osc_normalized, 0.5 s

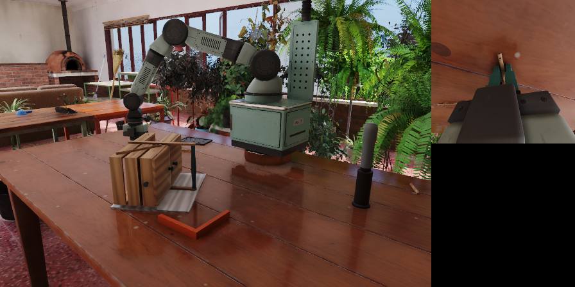R 338 -449 774, 0 0 -100, 51 -86 0, 13. Camera 1039 683 1165, -70 -66 -27, -68 73 -1

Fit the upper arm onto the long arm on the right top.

[0.007, 0.010, 0.083, 0.000, 0.000, 0.000, 0.99]
